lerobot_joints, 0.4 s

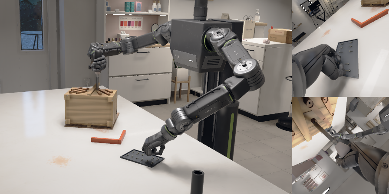R joints 41 63 -48 104 -40 44 11, 531 -161 287, 79 61 -12, -62 76 -20, 0, tips 15 41 101, 21 46 104, 4 33 100, -11 40 103, -23 39 90. L joints 50 70 -87 92 103 -21 -21, 463 315 24, -10 -20 -97, -89 46 0, 3, tips 14 -28 90, 15 -51 92, 5 -37 62, -8 -34 55, -18 -33 50. Torso joints 747. Base. Camera 1152 1484 622, -47 -84 -26, -88 48 4
{"right_j1.pos": 41.3, "right_j2.pos": 63.0, "right_j3.pos": -47.6, "right_j4.pos": 104.1, "right_j5.pos": -40.0, "right_j6.pos": 43.9, "right_j7.pos": 10.7, "right_grip.pos": 0, "right_thumb_x.pos": 15.4, "right_thumb_y.pos": 41.4, "right_thumb_z.pos": 100.8, "right_index_x.pos": 21.5, "right_index_y.pos": 45.6, "right_index_z.pos": 103.7, "right_middle_x.pos": 4.2, "right_middle_y.pos": 32.6, "right_middle_z.pos": 100.5, "right_ring_x.pos": -10.5, "right_ring_y.pos": 40.0, "right_ring_z.pos": 102.6, "right_little_x.pos": -22.5, "right_little_y.pos": 39.3, "right_little_z.pos": 89.9, "left_j1.pos": 50.3, "left_j2.pos": 69.8, "left_j3.pos": -87.3, "left_j4.pos": 92.0, "left_j5.pos": 103.3, "left_j6.pos": -21.2, "left_j7.pos": -20.8, "left_grip.pos": 4, "left_thumb_x.pos": 14.0, "left_thumb_y.pos": -28.1, "left_thumb_z.pos": 89.9, "left_index_x.pos": 15.0, "left_index_y.pos": -51.1, "left_index_z.pos": 91.6, "left_middle_x.pos": 5.4, "left_middle_y.pos": -36.5, "left_middle_z.pos": 61.9, "left_ring_x.pos": -8.4, "left_ring_y.pos": -34.1, "left_ring_z.pos": 55.3, "left_little_x.pos": -17.9, "left_little_y.pos": -33.0, "left_little_z.pos": 49.8, "t1.pos": 747.1, "forward.pos": 0.0, "left.pos": 0.0, "turn_left.pos": 0.0}

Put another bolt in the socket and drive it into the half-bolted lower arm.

{"right_j1.pos": 41.5, "right_j2.pos": 63.1, "right_j3.pos": -47.8, "right_j4.pos": 104.2, "right_j5.pos": -40.1, "right_j6.pos": 43.9, "right_j7.pos": 11.1, "right_grip.pos": 0, "right_thumb_x.pos": 20.0, "right_thumb_y.pos": 56.0, "right_thumb_z.pos": 93.9, "right_index_x.pos": 16.6, "right_index_y.pos": 30.6, "right_index_z.pos": 96.7, "right_middle_x.pos": 4.2, "right_middle_y.pos": 32.7, "right_middle_z.pos": 100.6, "right_ring_x.pos": -10.5, "right_ring_y.pos": 40.0, "right_ring_z.pos": 102.6, "right_little_x.pos": -22.5, "right_little_y.pos": 38.2, "right_little_z.pos": 90.0, "left_j1.pos": 50.3, "left_j2.pos": 69.8, "left_j3.pos": -87.3, "left_j4.pos": 92.0, "left_j5.pos": 103.3, "left_j6.pos": -21.2, "left_j7.pos": -20.8, "left_grip.pos": 4, "left_thumb_x.pos": 13.6, "left_thumb_y.pos": -29.1, "left_thumb_z.pos": 89.9, "left_index_x.pos": 15.0, "left_index_y.pos": -51.2, "left_index_z.pos": 91.5, "left_middle_x.pos": 5.4, "left_middle_y.pos": -36.6, "left_middle_z.pos": 62.2, "left_ring_x.pos": -8.4, "left_ring_y.pos": -34.1, "left_ring_z.pos": 55.3, "left_little_x.pos": -17.6, "left_little_y.pos": -33.4, "left_little_z.pos": 49.0, "t1.pos": 747.3, "forward.pos": 0.0, "left.pos": -0.2, "turn_left.pos": 0.0}
